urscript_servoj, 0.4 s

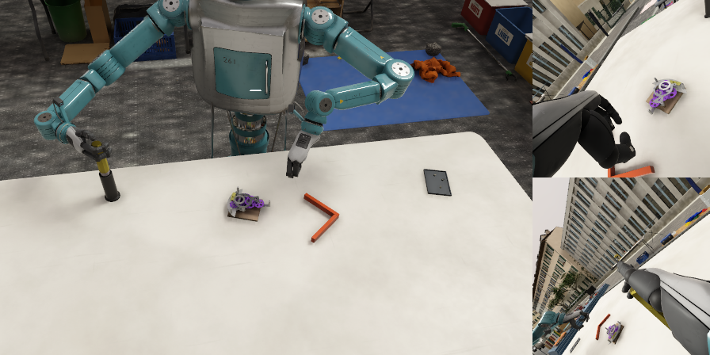R joints 55 43 -31 45 142 -86 -6, 556 -301 982, -34 94 1, 94 34 0, 0, tips 64 96 79, 23 81 105, 5 84 111. L joints 72 63 -70 122 50 -65 47, 499 237 897, -1 0 -100, -96 27 1, 9, tips 18 -29 107, 18 -64 108, 7 -43 74. Torso joints 260. Base. Camera 1466 272 1876, -68 -9 -72, -17 99 4
servoj([0.9536, 0.7572, -0.5379, 0.7925, 2.4817, -1.4924, -0.0993]) # right
rq_move(255) # right
set_thumb([0.064, 0.096, 0.079]) # right
set_index([0.023, 0.081, 0.105]) # right
set_middle([0.005, 0.084, 0.111]) # right
servoj([1.2521, 1.0946, -1.2295, 2.1272, 0.8808, -1.1299, 0.8203]) # left
rq_move(230) # left
set_thumb([0.018, -0.029, 0.107]) # left
set_index([0.018, -0.064, 0.108]) # left
set_middle([0.007, -0.043, 0.074]) # left
set_torso([0.260])
set_base([0.000, 0.000, 0.0000])

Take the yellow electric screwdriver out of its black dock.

servoj([0.9571, 0.7380, -0.5411, 0.7473, 2.4698, -1.5115, -0.1279]) # right
set_middle([0.004, 0.083, 0.111]) # right
set_index([0.017, -0.064, 0.108]) # left
set_base([0.000, 0.000, -0.0001])
